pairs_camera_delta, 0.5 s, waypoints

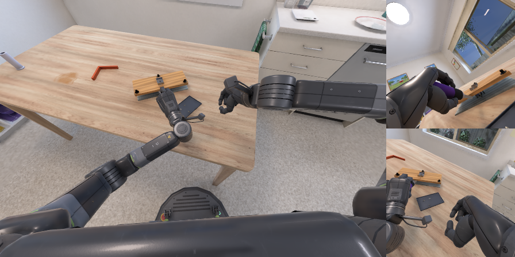R 103 -80 504, -38 47 80, 3 -85 52, 1, tips 17 35 106, 18 59 107, 7 43 74, -10 40 66, -21 39 60. L -132 -151 619, -44 -36 82, 21 85 49, 23, tips 15 -25 124, 23 -63 125, 6 -63 124, -10 -43 56, -22 -42 51. Base. Head -3 53. Camera 556, 0 -53 -85

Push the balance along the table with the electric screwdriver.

R: position x=+0 y=+0 z=+0 rotation rx=+0.0 ry=+0.1 rz=+0.0 thumb thumb_x=+0 thumb_y=+0 thumb_z=+0 index index_x=+0 index_y=+0 index_z=+0 middle middle_x=+0 middle_y=+0 middle_z=+0 ring ring_x=+0 ring_y=+0 ring_z=+0 little little_x=+0 little_y=+0 little_z=+0 | L: position x=-6 y=-12 z=+7 rotation rx=+0.4 ry=+0.0 rz=+0.1 grip=-15 thumb thumb_x=+3 thumb_y=-26 thumb_z=-8 index index_x=-1 index_y=+8 index_z=-2 middle middle_x=+0 middle_y=+8 middle_z=-4 ring ring_x=+0 ring_y=+0 ring_z=+0 little little_x=+0 little_y=+0 little_z=+0 | base forward=+0 left=+0 turn_left=+0.0
